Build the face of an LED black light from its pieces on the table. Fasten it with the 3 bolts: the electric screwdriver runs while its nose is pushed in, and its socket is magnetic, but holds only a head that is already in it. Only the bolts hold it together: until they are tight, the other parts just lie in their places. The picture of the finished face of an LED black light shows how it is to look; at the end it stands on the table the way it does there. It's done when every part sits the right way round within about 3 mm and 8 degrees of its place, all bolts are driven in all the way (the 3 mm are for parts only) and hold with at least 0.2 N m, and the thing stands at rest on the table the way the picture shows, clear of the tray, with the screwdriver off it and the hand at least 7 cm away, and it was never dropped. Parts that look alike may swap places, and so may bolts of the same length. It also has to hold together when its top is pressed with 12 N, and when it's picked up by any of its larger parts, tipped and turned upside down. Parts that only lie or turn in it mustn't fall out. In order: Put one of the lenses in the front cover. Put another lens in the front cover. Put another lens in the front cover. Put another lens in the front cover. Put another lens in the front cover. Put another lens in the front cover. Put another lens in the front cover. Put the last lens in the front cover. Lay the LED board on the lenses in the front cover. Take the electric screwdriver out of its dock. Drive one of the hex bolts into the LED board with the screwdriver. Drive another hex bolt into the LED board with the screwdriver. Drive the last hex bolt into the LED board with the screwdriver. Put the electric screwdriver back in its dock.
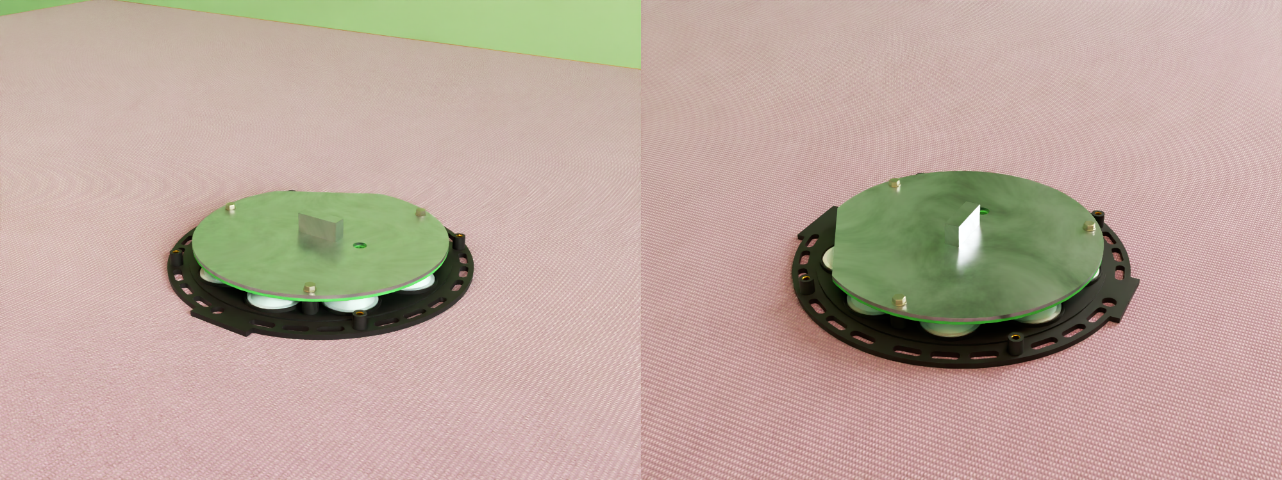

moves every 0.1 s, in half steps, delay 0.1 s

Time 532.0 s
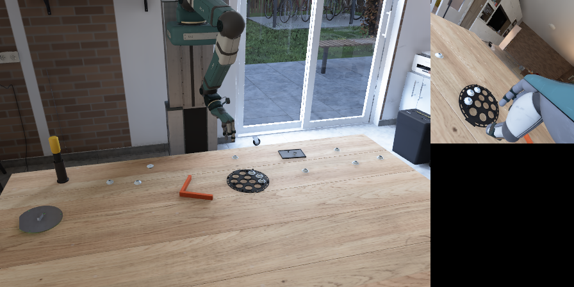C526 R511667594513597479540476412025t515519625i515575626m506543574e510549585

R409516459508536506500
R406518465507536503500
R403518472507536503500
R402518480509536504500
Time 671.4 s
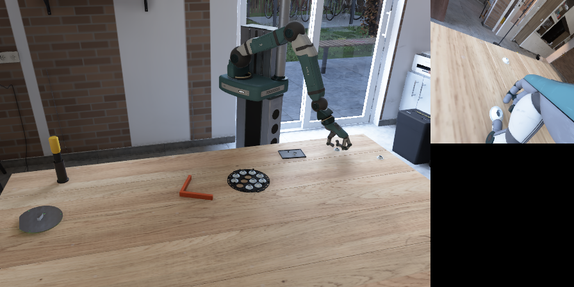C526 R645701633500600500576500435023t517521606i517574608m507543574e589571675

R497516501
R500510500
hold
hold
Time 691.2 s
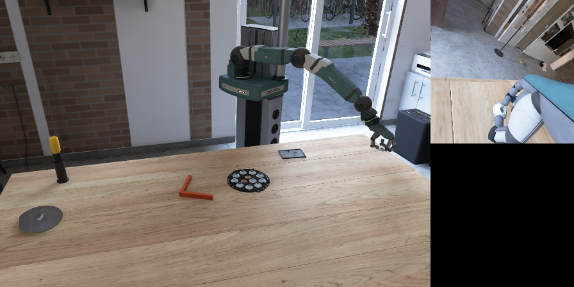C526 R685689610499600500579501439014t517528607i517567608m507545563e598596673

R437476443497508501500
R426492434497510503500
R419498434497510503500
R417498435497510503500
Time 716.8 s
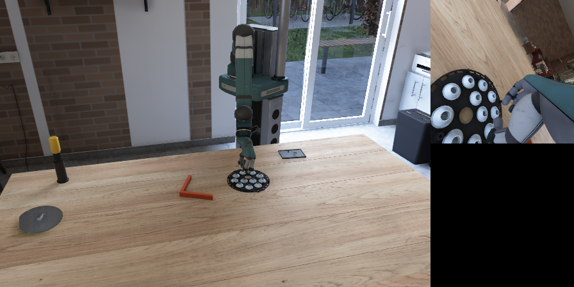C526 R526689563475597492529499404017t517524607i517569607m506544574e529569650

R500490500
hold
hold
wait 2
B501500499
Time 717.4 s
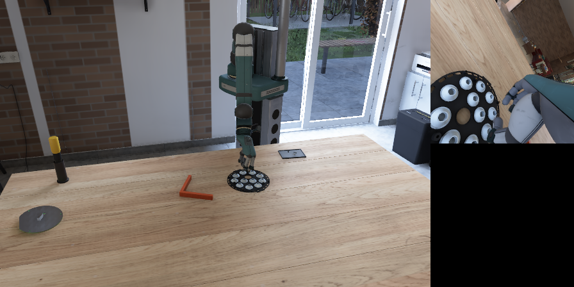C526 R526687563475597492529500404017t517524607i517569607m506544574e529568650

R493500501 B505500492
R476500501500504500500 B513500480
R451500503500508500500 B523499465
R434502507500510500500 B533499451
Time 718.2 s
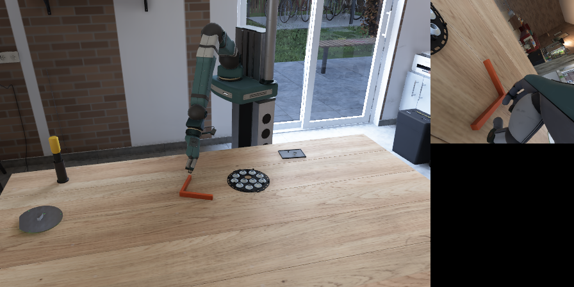C526 R463687564474596499500500400017t517524607i517569607m506544574e491567646

R481500509 B548497429
R494500504 B545497433
R510498498500498500500 B539498442
R525498487500496500500 B532498453
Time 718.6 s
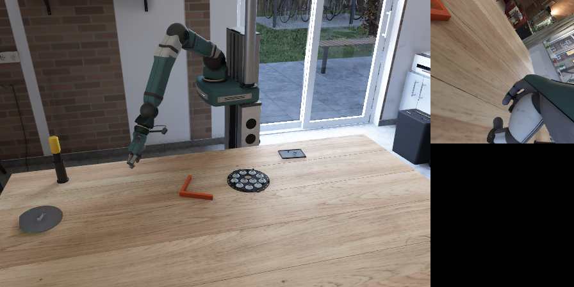C526 R407687576475597506476500403017t517524607i517569607m506544574e454567648

R538498477500492500500 B524499464
R545498469500490500500 B515499479
R556498461499488502500 B507499494
R562498455499486502500 B506499508
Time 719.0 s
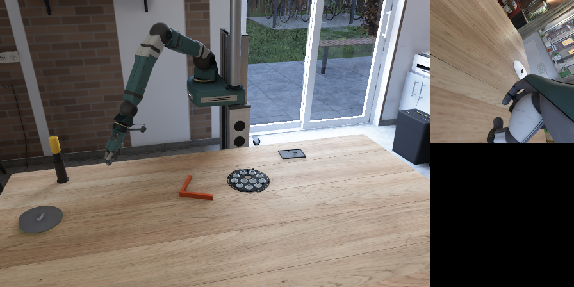C526 R389687579475597507471500404017t517524607i517569607m506544574e440567649

R564498455500488500500 B514500521
R558500459501488498500 B524500533
R557502463500488500500 B533501545
R559502468500488500500 B540502556
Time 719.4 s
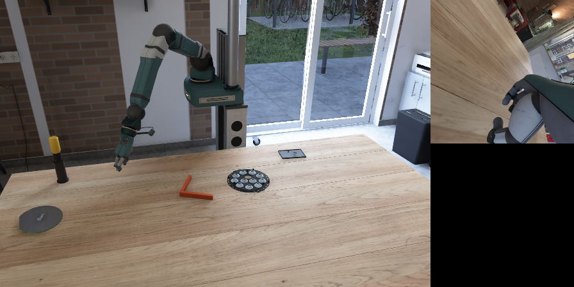C526 R404687562474597503487500401017t517524607i517569607m506544574e443568638

R559500473500490500500 B547502564
R547502481500492500500 B552503569
R540502488500494500500 B556504576
R536500491500494500500 B558504579
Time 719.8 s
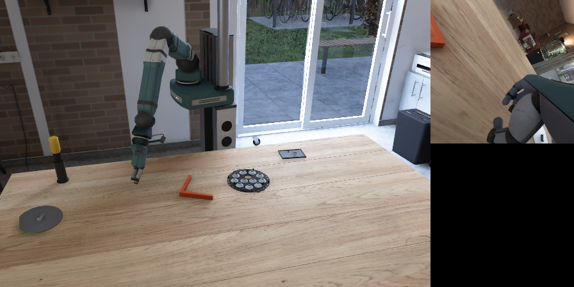C526 R424687540474597497511500401017t517524607i517569607m506544574e443568626

R526500496 B558504577
B557504576
R500500500 B555504573
R492500499500502500500 B550503567
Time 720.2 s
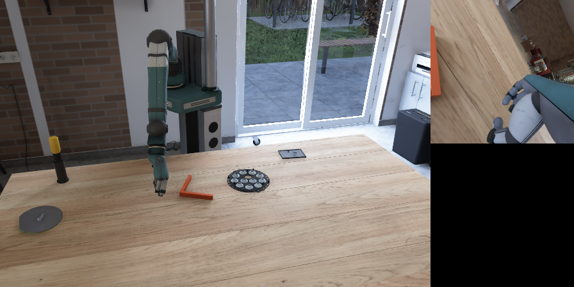C526 R449687519476597490539500408017t517524607i517569607m506544574e443568604

R479500498500504500500 B544503558
R467498497500506500500 B537502549
R458498496500508500500 B530502538
R449500492500510500500 B520501526
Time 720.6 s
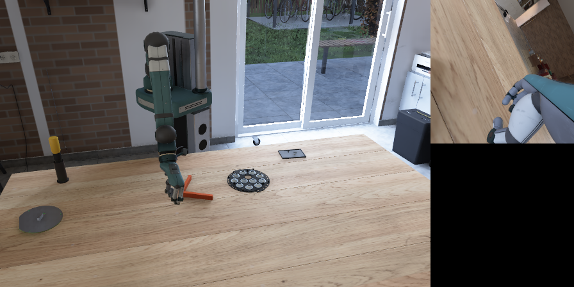C526 R460687507478597487551500414017t517524607i517569607m506544574e442568592

R443498491498510499500 B511501513
R442498493497510501500 B503501508
R462498497500506500500 B498501518
R506500502500498500500 B495501536
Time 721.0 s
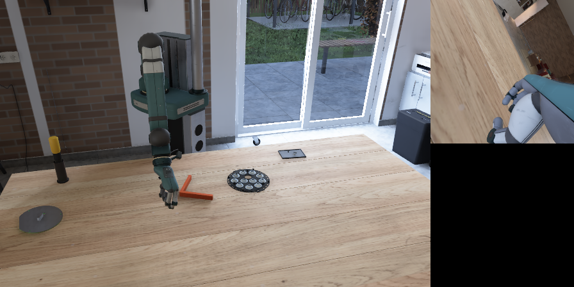C526 R454687503478597487549499413017t517524607i517569607m506544574e439568589

R551498508500490500500 B494500550
R562500513500488500500 B494500555
R541500511 B495500549
R502500501500500500500 B496501534
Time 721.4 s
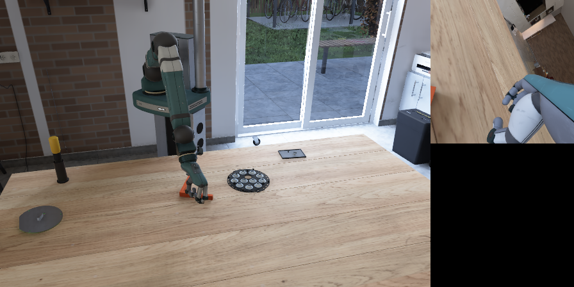C526 R489687513481597483565499424017t517524607i517569607m506544574e457568594

R462500486500506500500 B498501515
R436500477500512500500
R433500478500512500500
R453500487500508500500
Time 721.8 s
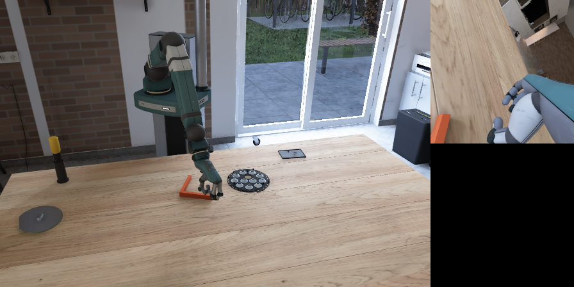C526 R487687512481597483564499424017t517524607i517569607m506544574e455568594

R477498493500504500500
hold
R496500498
hold
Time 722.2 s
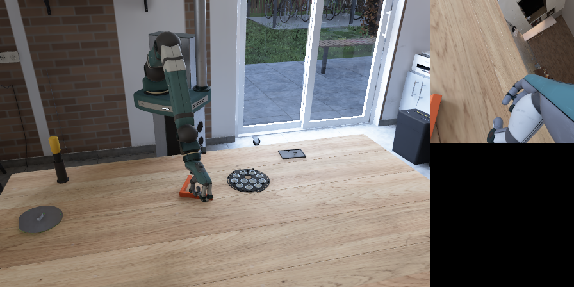C526 R483687511480597483562499422017t517524607i517569607m506544574e454568593

hold
hold
B500500500
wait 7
Rt500499500i499502500
R493492497500502500500t500496500i499505500
R482480490
R460478481500506500500
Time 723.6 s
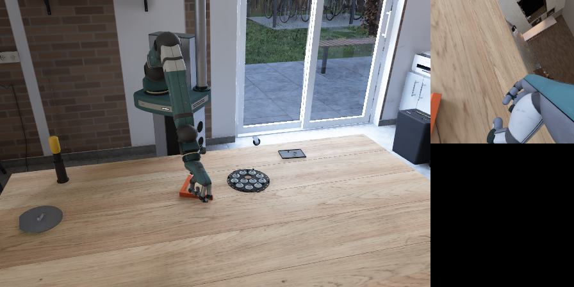C526 R482687511480597484562500421019t517523607i517571608m506544574e453567593

R433488469497512501500
R414498462497514501500
R405502458499516502500
R400500460499516502500
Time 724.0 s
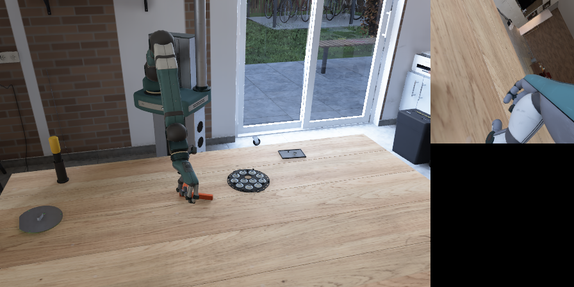C526 R467684504478596484555499416023t517521607i516574607m506544574e445567591

R397498465497516501500
R396498469497516501500
R394500473499516502500
R391500476499516502500
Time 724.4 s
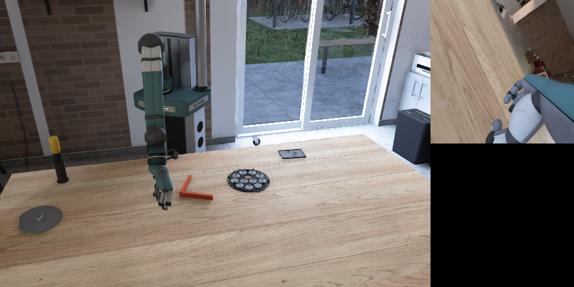C526 R445684497475596486544499410023t517521607i516574607m506544574e435569588

R393498477497516503500
R394498479497514503500
R392500483499514502500
R392502489499516502500
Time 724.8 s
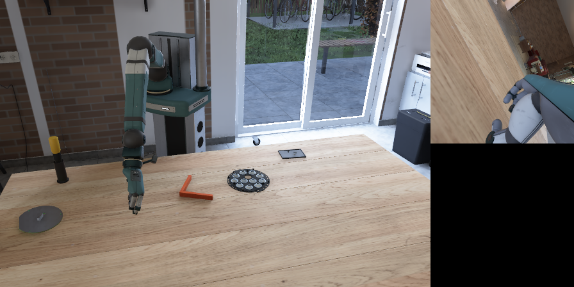C526 R422684492472595488533498406023t517521607i516574607m506544574e425572587

R392502494499516502500
R390500497499516502500
R390500499498514504500
R391500502498514504500
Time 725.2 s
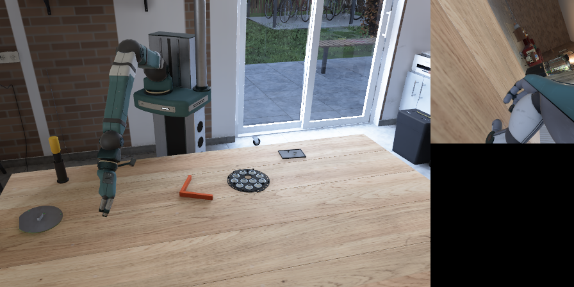C526 R402684491470595491523498403023t517521607i516574607m506544574e417574587

R393500507499516502500
R392500513499516502500
R395502519498514504500
R395500519498514504500
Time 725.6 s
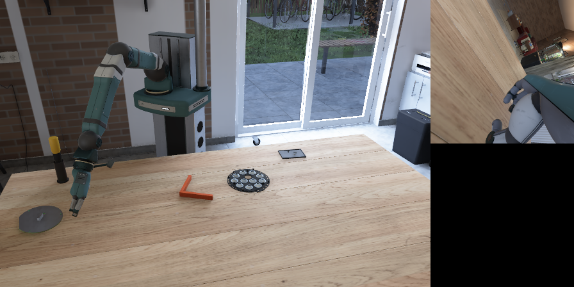C526 R376684493468595495510498401023t517521607i516574607m506544574e405577588

R393500522499516502500
R394502525499516502500
R397506528498514504500
R410522527498512504500
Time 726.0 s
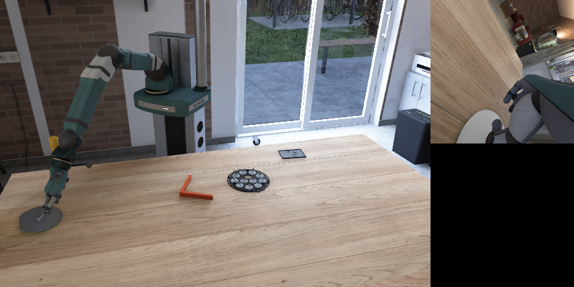C526 R357684497466594497500497400023t517521607i516574607m506544574e397579590

R430548523499510502500
R455556514
R481548505
R497528503500500500500
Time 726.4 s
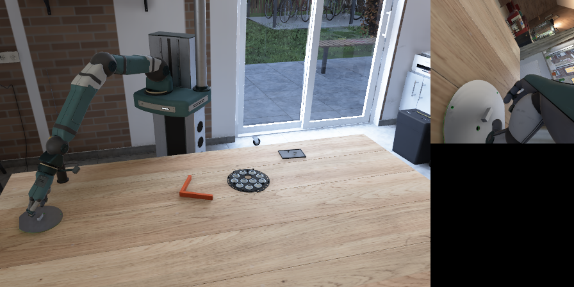C526 R341694501465594500493497400023t517521607i516574607m506544574e390589590

R499512502
hold
hold
hold
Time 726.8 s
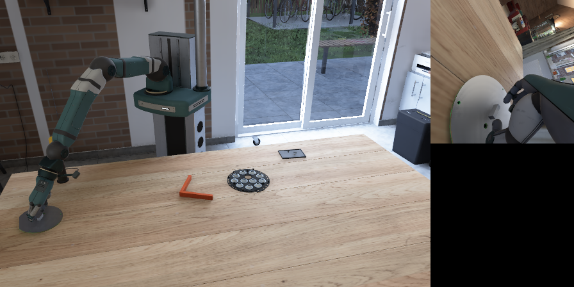C526 R341697502465594500493497400023t517521607i516574607m506544574e390590590

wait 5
R500502500
R502508501
R502514501
R502516501
R502514501
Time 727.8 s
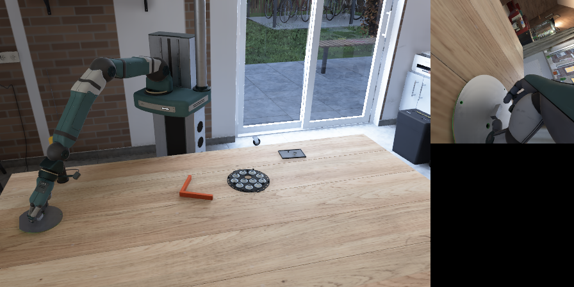C526 R341698502465594500493497400023t517521607i516574607m506544574e389591590

hold
hold
R500500500t500504500i500497500
Rt500505500i500495500
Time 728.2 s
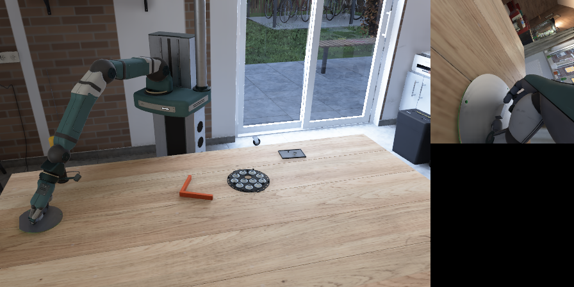C526 R341700502465594500493497400023t517521607i516574607m506544574e389592590

hold
Ri500495500
Rt500502500i500495500
Ri501495500
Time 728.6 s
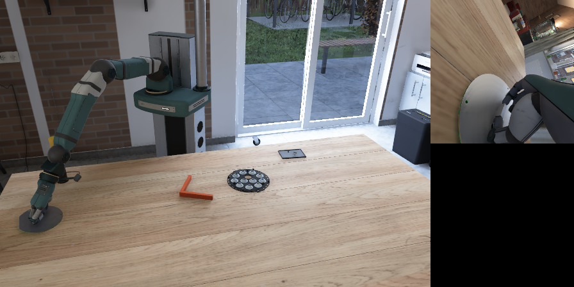C526 R341700502465594500493497400015t517526607i517567608m506544574e389592590

Rt501502500i501495500
Rt500499500i500499500
Rt500501499i500498499m500500499
Rt500503498i500497498m500500497
hold
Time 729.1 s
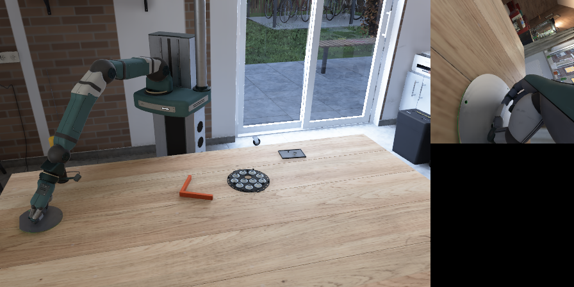C526 R341700502465594500493497400014t517526607i518564608m506544574e389592590

Rt501504499i501496499m500500497
Rt500503499i501495499m500500497
Rm500500497
Rm500500497
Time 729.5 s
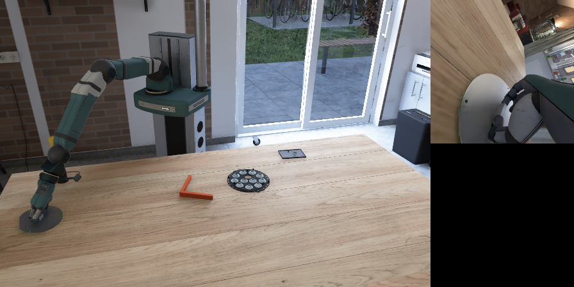C526 R341700502465594500493497400011t517528606i518564608m507544570e389592590

Rm500500497
Rm500500497
Rm500500497
Rm500501498
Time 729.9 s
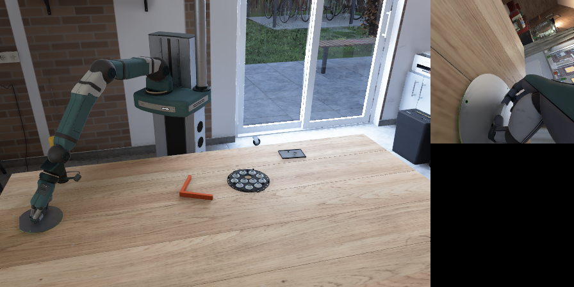C526 R341700502465594500493497400011t517528607i518564608m507544564e389592590

hold
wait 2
R500500500499504497500
R500500500498510490500
R500500500498516484500i501495498
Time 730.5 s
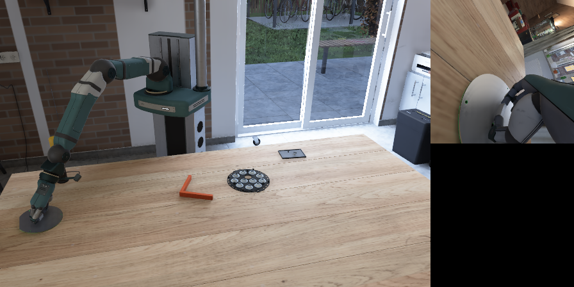C526 R342700502468595500490496401012t517528607i518564608m507545564e389592590

R499500502497522481500
R499500502496524479500
R499498502494526478500
R497498501491528479500
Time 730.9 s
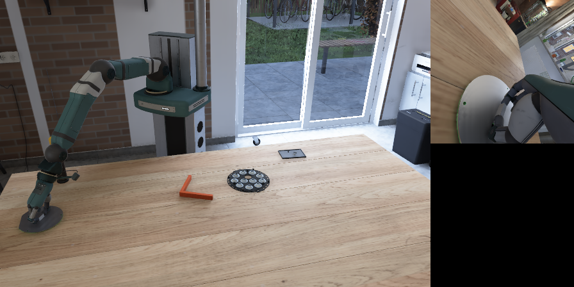C526 R342700502481598502474497403012t517528607i518564608m507545564e389593590

R497498501491528479500
R500500500491528479500
R500500500491528481500
R499500502491528481500
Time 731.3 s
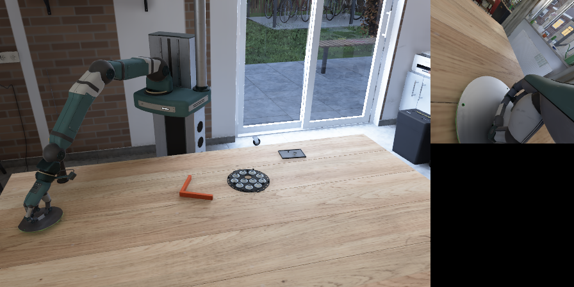C526 R343700502498600497451496413012t517528607i518564608m507545564e388593590

R499500502488528482500
R499500502488528482500
R500500500485526483500
R500500500485526483500i500495497
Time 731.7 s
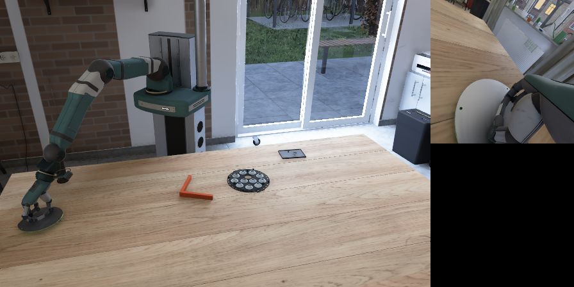C526 R343700502510599487434497425012t517528607i518565608m507545564e387592591

R501500503484526482500
R501500503483526484500
R499500502480526485500
R499500502480526485500t500502499
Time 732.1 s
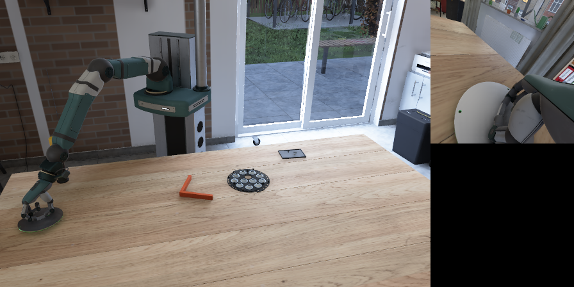C526 R343700502517595473421497438012t517528607i517565608m507545564e387592591

R500500504478524484500
R501500503478524486500
R500500500475522487500
R499500502475520487500
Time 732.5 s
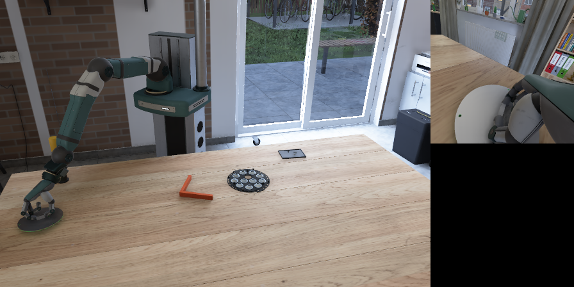C526 R343700501520587455411497455012t517528607i517565608m507545564e387591591

R501500503475520487500
R501502503472518488500
R500502500472516490500
R500502500472514490500
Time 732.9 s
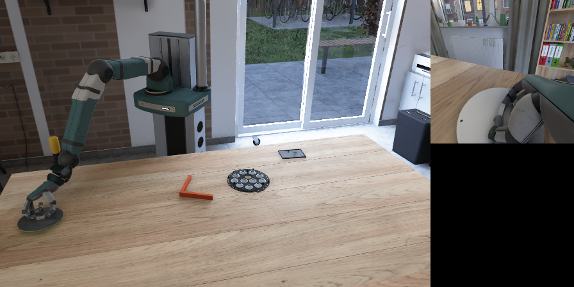C526 R343700500519572433405498470012t517528607i518565608m507545564e386594591

R499502502473512491500
R499500502479510493500
R500500500486506496500
hold
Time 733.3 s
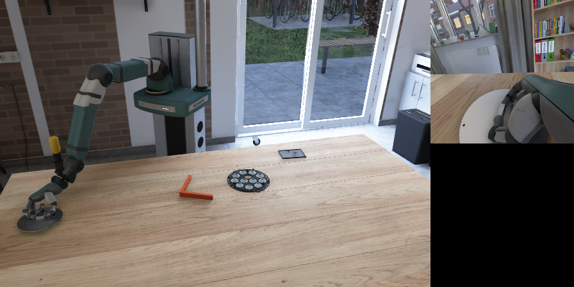C526 R343699500517560422403498477012t517528607i518565608m507545564e386597591

R500500500498500499500t500502499i501496499
Rt500501500i500499500
Rt500499500i500501500
Rt500496500i500503500
